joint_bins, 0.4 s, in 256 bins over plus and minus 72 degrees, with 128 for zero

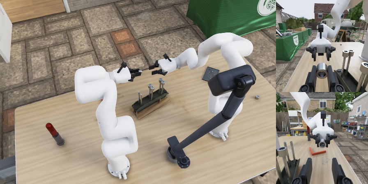R joints -21 26 24 124 85 80 -148, 518 -75 198, 1 100 -1, 100 -1 0, 42. L joints 7 23 -1 120 90 86 -143, 522 46 213, -5 -100 -6, -100 5 0, 23. Camera -383 346 1256, 57 -19 -80, -35 -94 -2

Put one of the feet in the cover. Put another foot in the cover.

118 111 118 142 109 133 129 120 137 113 125 110 72 129 153 0
